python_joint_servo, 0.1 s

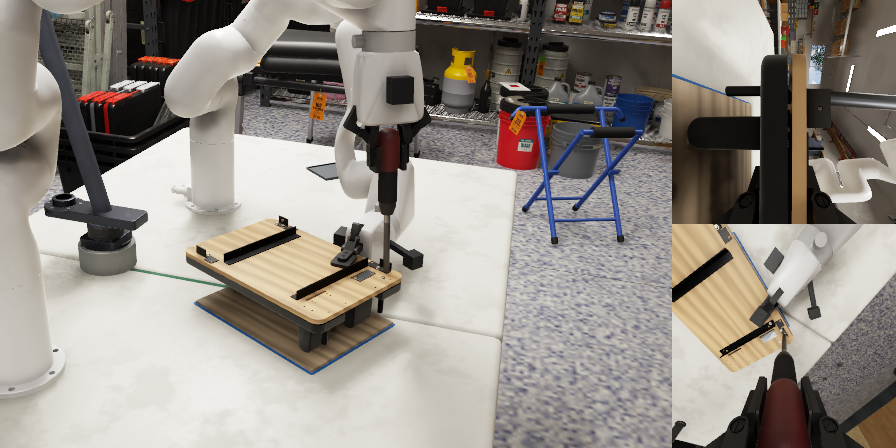R joints 17 11 23 95 -11 73 -81, 504 -26 289, 9 -7 -99, 84 54 4, 34. L joints 8 40 7 122 93 83 -72, 448 -18 83, -14 -99 -2, -1 -2 100, 24. Camera 670 -1010 610, -22 89 -40, 96 26 5
right.servo_j([0.289, 0.188, 0.396, 1.661, -0.189, 1.282, -1.411])
right.gripper.move(0.034)
left.servo_j([0.143, 0.700, 0.114, 2.122, 1.629, 1.453, -1.260])
left.gripper.move(0.024)

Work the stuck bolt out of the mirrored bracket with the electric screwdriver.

right.servo_j([0.259, 0.162, 0.406, 1.697, -0.156, 1.254, -1.601])
right.gripper.move(0.001)
left.servo_j([0.160, 0.686, 0.116, 2.137, 1.643, 1.412, -1.259])
left.gripper.move(0.000)
